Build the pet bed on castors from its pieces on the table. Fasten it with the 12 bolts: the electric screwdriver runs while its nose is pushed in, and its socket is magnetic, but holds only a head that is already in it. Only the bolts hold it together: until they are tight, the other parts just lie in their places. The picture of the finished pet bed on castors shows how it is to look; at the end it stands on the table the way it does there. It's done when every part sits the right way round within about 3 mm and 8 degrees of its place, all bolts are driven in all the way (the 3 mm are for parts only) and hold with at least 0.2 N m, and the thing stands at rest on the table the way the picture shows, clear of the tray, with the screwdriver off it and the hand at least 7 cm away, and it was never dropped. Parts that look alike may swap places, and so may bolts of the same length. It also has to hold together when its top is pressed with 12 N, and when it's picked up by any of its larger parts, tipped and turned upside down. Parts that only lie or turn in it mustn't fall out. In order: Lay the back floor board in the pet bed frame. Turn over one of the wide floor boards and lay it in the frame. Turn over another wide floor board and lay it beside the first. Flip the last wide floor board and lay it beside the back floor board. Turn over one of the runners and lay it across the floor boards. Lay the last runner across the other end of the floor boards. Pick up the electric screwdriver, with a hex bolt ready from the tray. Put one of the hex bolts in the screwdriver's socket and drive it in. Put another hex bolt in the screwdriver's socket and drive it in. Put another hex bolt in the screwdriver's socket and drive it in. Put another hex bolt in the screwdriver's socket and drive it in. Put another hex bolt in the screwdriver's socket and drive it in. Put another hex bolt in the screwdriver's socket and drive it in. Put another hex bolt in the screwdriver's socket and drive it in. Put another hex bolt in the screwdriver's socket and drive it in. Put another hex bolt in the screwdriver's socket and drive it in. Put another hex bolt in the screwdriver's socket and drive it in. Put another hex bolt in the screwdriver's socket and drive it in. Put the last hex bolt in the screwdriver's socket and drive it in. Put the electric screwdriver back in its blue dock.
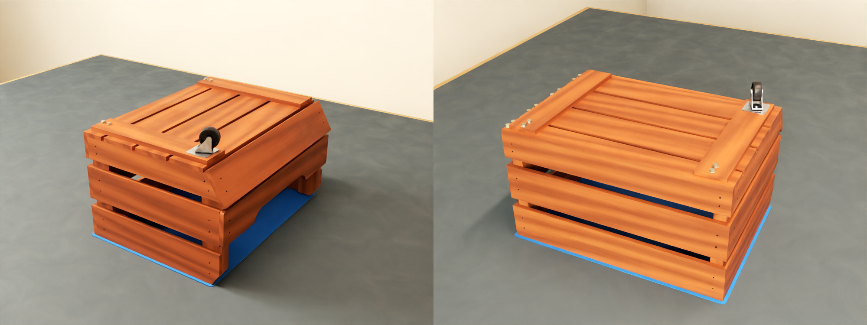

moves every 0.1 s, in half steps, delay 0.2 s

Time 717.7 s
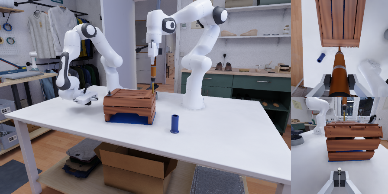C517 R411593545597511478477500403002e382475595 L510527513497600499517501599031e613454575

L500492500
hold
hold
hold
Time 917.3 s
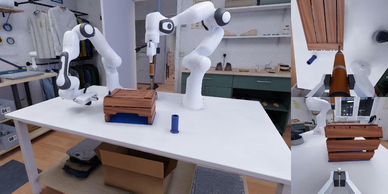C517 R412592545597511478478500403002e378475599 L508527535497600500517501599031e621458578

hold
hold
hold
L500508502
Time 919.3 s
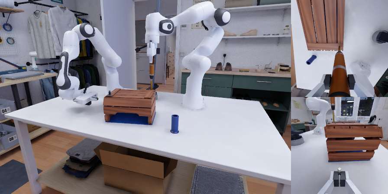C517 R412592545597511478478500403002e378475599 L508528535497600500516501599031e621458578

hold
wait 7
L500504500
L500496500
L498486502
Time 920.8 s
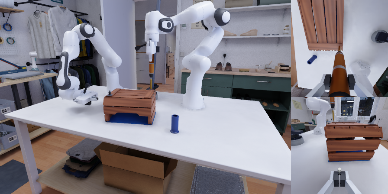C517 R411592545597511478478500403002e378475599 L506524537497600500517501599031e620457578

L426498561
L422500561
L419502559
L415504555
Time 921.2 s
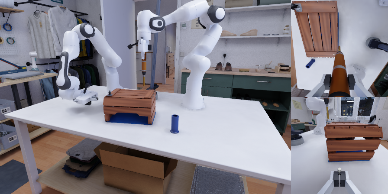C517 R412592545597511478478500403002e379475599 L491523549498600500516501599031e608453575

L413508547
L410510539
L406512530
L403512518
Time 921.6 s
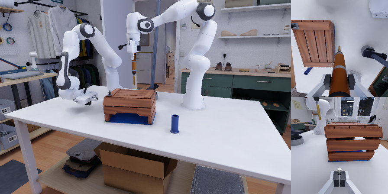C517 R412592545597511478477500403002e379475599 L473524560498600500517501599031e591451572

L402514506
L402516496
L401518486
L402516474
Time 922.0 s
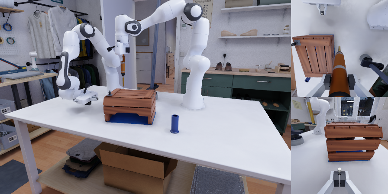C517 R412592545597511478477500403002e379475599 L452528562498600500517501599031e571452567

L404516466
L407518460
L409520455500500502500
L413522453e419552483
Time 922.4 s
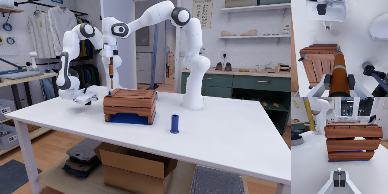C517 R412592545597511478477500403002e379475599 L432531556498600500517500599031e551460561

L417524455
L429524460
L454522471
L475516483
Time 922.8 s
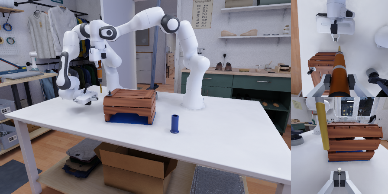C517 R412592545597511478478500403002e379475599 L415537548498600501517500599031e535472557

L490506493
hold
hold
hold
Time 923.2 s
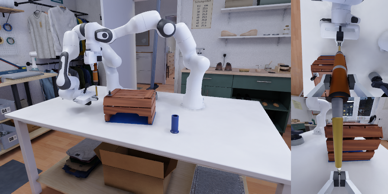C517 R411592545597511478478500403002e378475599 L411539546497600500517500599031e532475556

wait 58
L500500498
L500504500
L502508500
L502508500
L500506500
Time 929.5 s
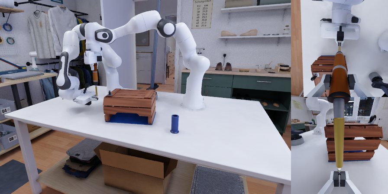C517 R412592545597511478478500403002e378475599 L411540545497600500517500599031e532475556

L500506500
L500510500
L502510500
R500498500500500496500 L502514500
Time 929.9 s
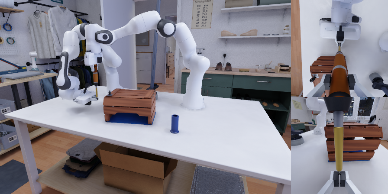C517 R412592545597511478478500403002e378475599 L412542545497600500517500599031e532475556

R500496500498500492500 L502518498
R502496500497500490500 L502516498
R502496498497500490500
R500498500498500492500 L504506500
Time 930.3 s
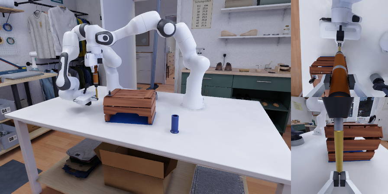C517 R412592545597508478478500403002e377477598 L412544545497600500517500599031e532475556

hold
L502504500
L500502500
L500500500
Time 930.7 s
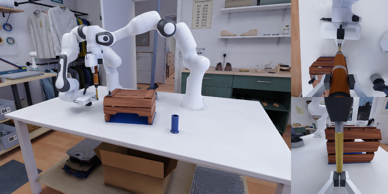C517 R412593545597504477477500403002e375479598 L412544545496600500517500599031e532474556

L500500500
R500498500 L500500500
hold
L500500500
hold
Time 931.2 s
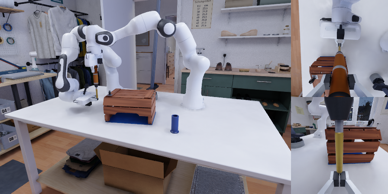C517 R412592545597504478477500403002e375479598 L412543545497600500517500599031e532475556

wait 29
R500500500500500500516
hold
hold
hold
hold
hold
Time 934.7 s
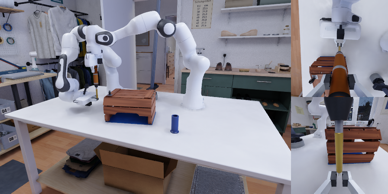C517 R412592545597504478478500403018e375479598 L412544545497600500517500599031e532475556

L500492500
L500482502
R494500500 L504472504
R482498503 L510464507
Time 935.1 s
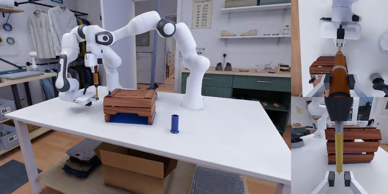C517 R412592545597504478477500403018e375479598 L412542545497600500517500599031e532474556

R469498512500496502500 L527462516
R453496523502490508500 L552462531
R438496538503480518496 L573462542
R423498553504466530500 L581464545
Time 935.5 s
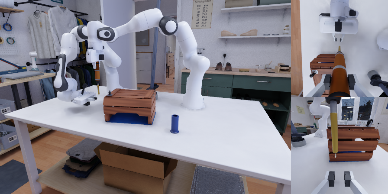C517 R406592548598506481481500402018e375478599 L418535549497600500517500599031e538468558

R416498561502456538497 L585470541
R414500563498450540500 L586472539
R414502561495448542500 L590474535
R409506558493448543500 L592474529
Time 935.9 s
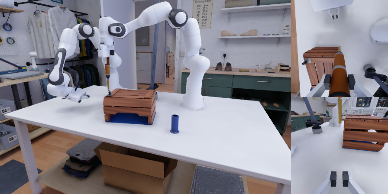C517 R388592560595531509509499400012e379473602 L436529558496600500517501599031e556457563

R405506554489450543500 L596476522
R405508556484450541500 L597478512
R405510554480450539500 L598478502
R407512556478450537500 L598478490
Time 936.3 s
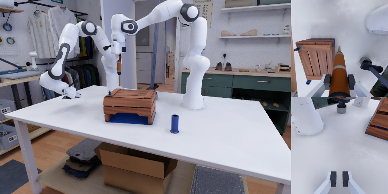C517 R368593572573558535544499410012e384468605 L456524563496600500517501599031e576451568

R412514561476450534500 L595480480
R414514567474452532500 L592480470
R420516571472454530500 L590482461
R424518577468454528500 L587484453e581512509
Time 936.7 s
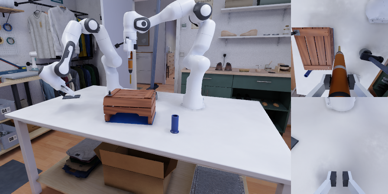C517 R349596584543579543573499431012e388463611 L476521560496600500517501599031e596451573

R433520582465454524500 L583488447
R439520586465454520500 L583488445
R447520585465456518500 L579490443
R451522589465458514500 L575494441
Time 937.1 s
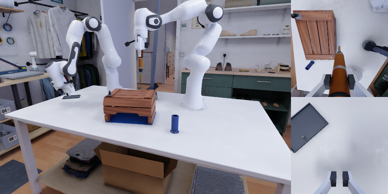C517 R334600601516593532591499460012e390459620 L494518549496600500517500599031e613455576

R457524589465460512500 L561500448
R463526584466464508500 L540506466
R470524574472470506500 L521508481
R481524553480480503500 L509504489
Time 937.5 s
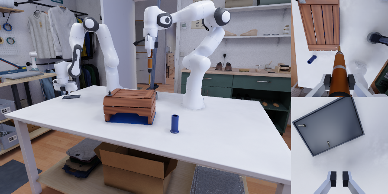C517 R325604619502599510599499489012e385460629 L507519539496600500517500599031e622458578

R490520531488488503500
R497512512
R498504504
hold
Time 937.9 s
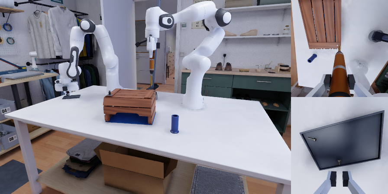C517 R322608627500600500600500500012e380463635 L508519538497600500517500599031e623459579

R500500502500500500500
hold
hold
hold
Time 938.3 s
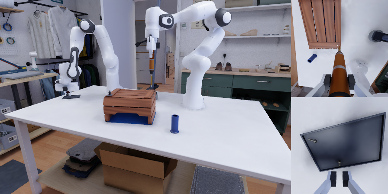C517 R322608627500600500600500500012e380463635 L508519538497600500517500599031e623459579

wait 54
R500506504 L500504500
R501512512500498500500 L502508498
R501518518 L502512498
R499520518 L502510498
R501518510 L502510500
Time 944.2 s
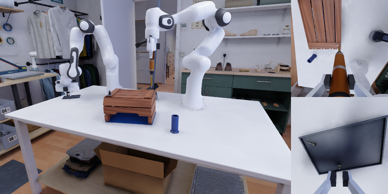C517 R322610629500600500600500501012e378464636 L509521538497600500517500599031e623459579

R500514504 L502508500
R498508502 L500506500
R500506500500498500500 L500504500
R500502500 L500504500
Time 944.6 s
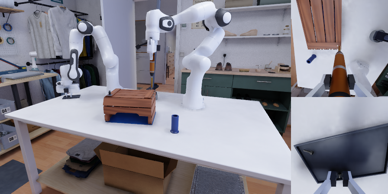C517 R322614631500600500600500501012e375466637 L509523538497600500517500599031e623459579

R500504500500500500500
L500502500
hold
R500500500 L500500500
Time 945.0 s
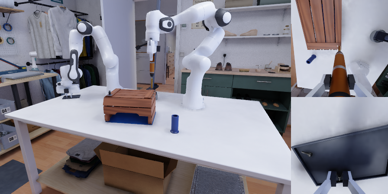C517 R322614631500600500600500501012e374467637 L509524538497600500517500599031e623459579

hold
R500500500500500500497
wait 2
R500500500500500500497
R500500500500500500497
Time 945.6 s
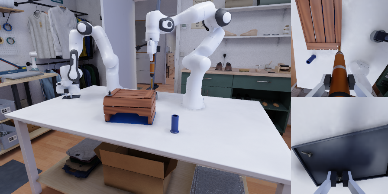C517 R322614631500600500600500501007e374467637 L509525538497600500517500599031e622459579

hold
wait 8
R500500502
R500500506
R501500512
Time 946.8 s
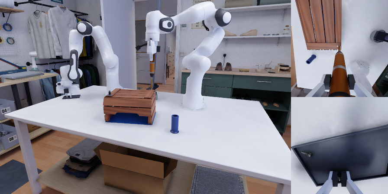C517 R322614631500600500600500501006e374467637 L509525538497600500517500599031e622459579

R501500514
R501500514
R501500514
R499502510
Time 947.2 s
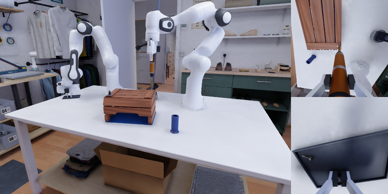C517 R322614633500600500600500501006e374467638 L509525538497600500517500599031e622459579

hold
R500502500500500500505
hold
hold
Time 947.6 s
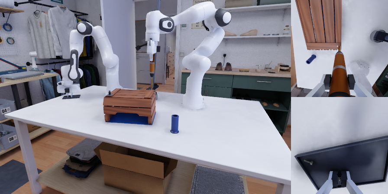C517 R322614635500600500600500501006e374467639 L509525538497600500517500599031e622459579

R500500500
hold
hold
hold
